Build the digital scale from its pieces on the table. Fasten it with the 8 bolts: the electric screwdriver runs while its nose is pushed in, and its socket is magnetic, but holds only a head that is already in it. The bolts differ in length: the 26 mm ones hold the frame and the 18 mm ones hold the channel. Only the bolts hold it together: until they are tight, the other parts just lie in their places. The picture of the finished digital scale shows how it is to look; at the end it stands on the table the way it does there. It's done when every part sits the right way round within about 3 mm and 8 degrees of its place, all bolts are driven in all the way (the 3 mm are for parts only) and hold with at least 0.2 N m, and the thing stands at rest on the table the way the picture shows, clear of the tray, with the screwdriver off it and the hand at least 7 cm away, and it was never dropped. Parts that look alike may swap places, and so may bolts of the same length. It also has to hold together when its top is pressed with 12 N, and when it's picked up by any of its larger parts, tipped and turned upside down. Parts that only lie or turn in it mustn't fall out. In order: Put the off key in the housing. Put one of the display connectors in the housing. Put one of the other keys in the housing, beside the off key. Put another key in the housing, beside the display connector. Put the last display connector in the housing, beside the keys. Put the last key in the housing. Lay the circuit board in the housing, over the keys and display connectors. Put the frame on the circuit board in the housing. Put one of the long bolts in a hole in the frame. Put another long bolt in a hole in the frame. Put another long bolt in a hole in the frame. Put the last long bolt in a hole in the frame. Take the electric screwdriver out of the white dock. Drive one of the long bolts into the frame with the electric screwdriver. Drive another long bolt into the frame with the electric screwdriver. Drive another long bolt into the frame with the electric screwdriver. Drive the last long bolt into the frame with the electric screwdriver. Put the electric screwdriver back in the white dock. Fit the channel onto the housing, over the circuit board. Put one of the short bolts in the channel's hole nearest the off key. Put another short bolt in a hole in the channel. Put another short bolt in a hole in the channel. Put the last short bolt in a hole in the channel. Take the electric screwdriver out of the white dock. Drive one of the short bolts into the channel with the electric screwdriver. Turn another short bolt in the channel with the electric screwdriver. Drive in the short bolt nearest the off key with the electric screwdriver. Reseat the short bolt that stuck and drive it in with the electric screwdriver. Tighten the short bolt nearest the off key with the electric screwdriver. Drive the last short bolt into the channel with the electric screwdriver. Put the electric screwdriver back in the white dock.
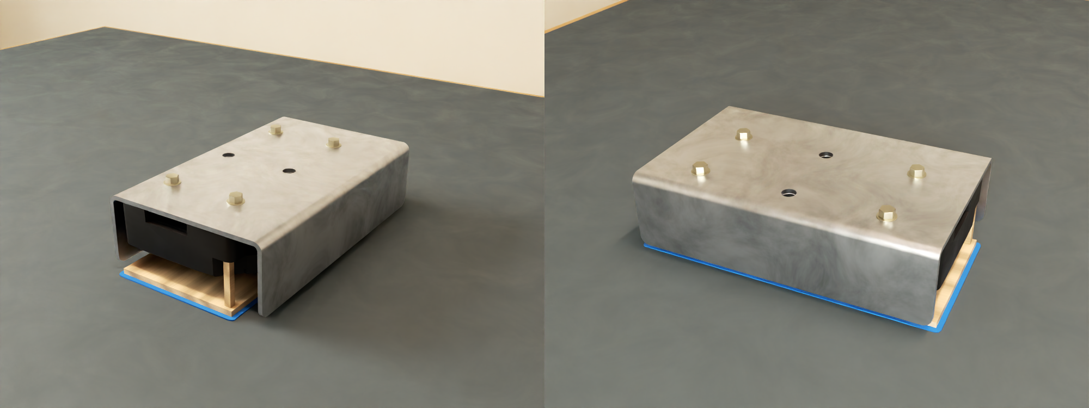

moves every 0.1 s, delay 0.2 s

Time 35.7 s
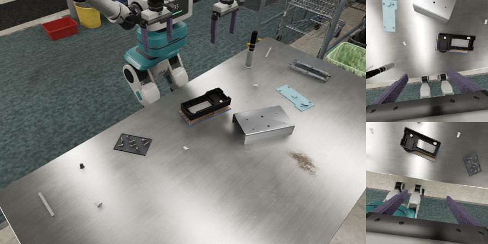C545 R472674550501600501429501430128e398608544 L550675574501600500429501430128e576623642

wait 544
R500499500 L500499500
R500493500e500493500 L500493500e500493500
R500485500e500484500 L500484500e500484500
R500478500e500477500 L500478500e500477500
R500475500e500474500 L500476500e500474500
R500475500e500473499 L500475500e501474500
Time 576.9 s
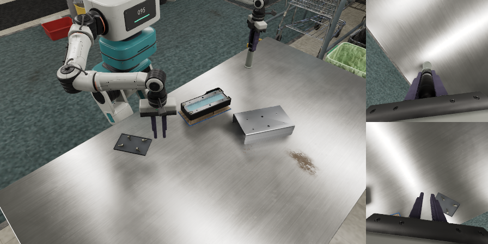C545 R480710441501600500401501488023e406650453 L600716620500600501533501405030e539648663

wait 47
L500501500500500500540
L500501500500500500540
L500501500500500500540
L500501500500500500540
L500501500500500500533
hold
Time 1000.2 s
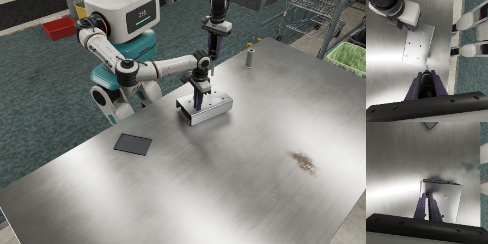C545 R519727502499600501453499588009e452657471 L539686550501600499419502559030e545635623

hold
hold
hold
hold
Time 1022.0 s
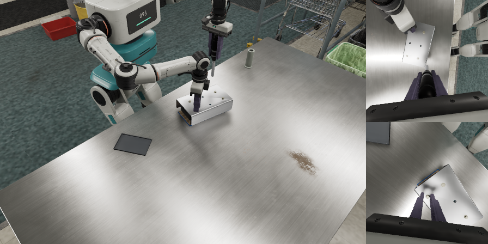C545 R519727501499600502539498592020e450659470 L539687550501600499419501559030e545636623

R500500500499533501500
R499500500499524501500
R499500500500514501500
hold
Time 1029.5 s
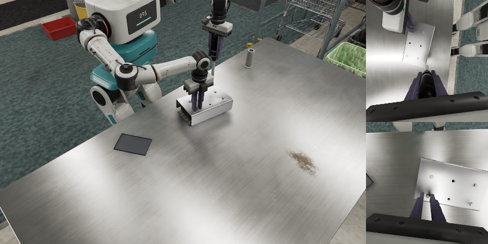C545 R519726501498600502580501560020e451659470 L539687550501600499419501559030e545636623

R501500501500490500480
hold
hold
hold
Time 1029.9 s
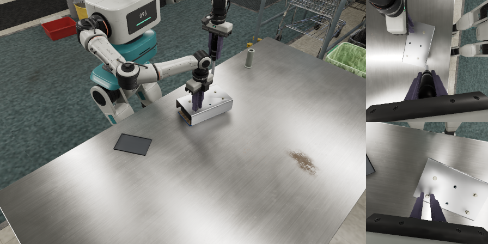C545 R519726501497600501568501573020e452659471 L539687550501600499419501559030e545636623

hold
hold
hold
hold
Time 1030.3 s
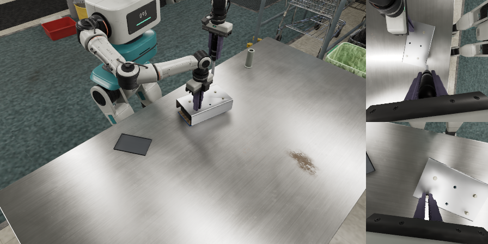C545 R519726501497600501569501573009e452659471 L539687550501600499419501559030e545636623

hold
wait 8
R500499500500498500500
R500499500500492500500
R500499500500485500500
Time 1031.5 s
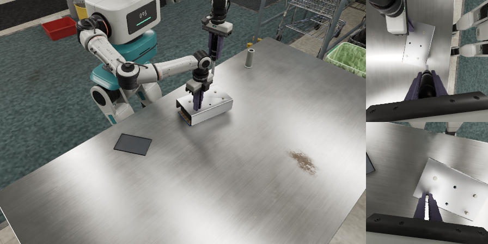C545 R519726501497600501568501574009e452659471 L539687550501600499419501559030e545636623

R500498500501478499500
R500498500501473499500
R500498501501471499500
R500498501501471500500
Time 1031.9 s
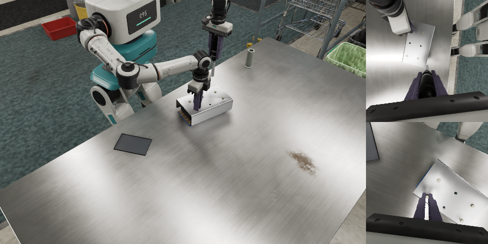C545 R519726501498600501541500591009e451659471 L539687550501600499419501559030e545636623

R499499500501471500500
R499500500501471499500
R499500500501471499500
R499500500501471500500
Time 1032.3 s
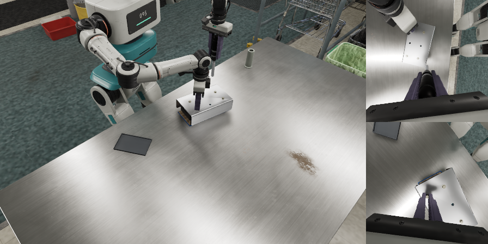C545 R519726501498600501497499600009e451658470 L539687550501600499419501559030e545636623

R499500500501471500500
R499500500501471499500
R499500500501470499500
R499499500501470500500
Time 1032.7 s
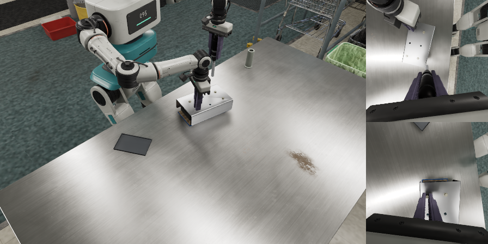C545 R519726501499600502454498589009e451657470 L539687550501600499419501559030e545636623

R499499500500471500500
R499500500500471500500
R499500500501471500500
R500500500501471500500
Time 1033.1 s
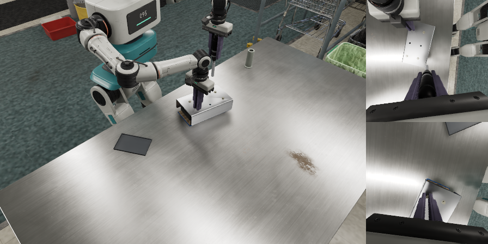C545 R519726501499600502420498559009e451657470 L539687550501600499419501559030e545636623

R500500500501471500500
R500500500501473500500
R500500500500478499500
R500500500500485499500
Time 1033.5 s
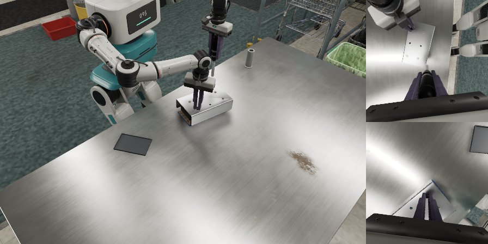C545 R519726501498600503402497520009e452656470 L539687550501600499419501559030e545636623

R500500500500493500500
hold
hold
hold
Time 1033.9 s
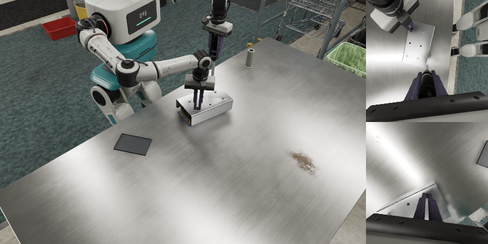C545 R519726501498600502400498506009e452656470 L539687550501600499419501559030e545636623

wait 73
R499500500499500499500
hold
R499500500499500499500
R499501500499500499500
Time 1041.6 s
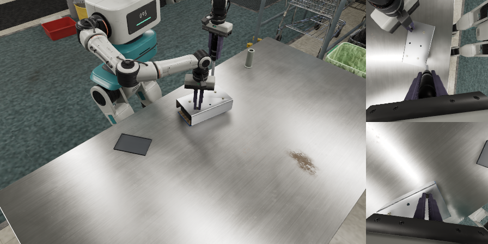C545 R519726501499600502400499506009e451656470 L539687550501600499419501559030e545636623

R499502500
R499503500
R499503500
R499503500
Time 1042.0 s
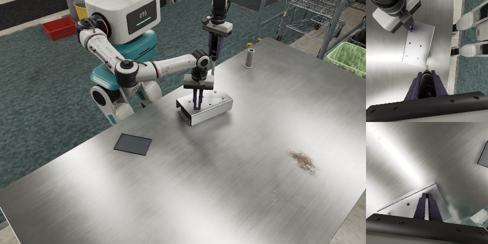C545 R519726501501600501400501506009e451656470 L539687550501600499419501559030e545636623

hold
hold
hold
hold
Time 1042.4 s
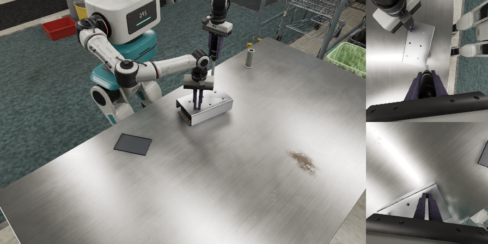C545 R519726501501600501400501506009e451656470 L539687550501600499419501559030e545636623

hold
hold
R499503500500504501500
R499503500500510501500
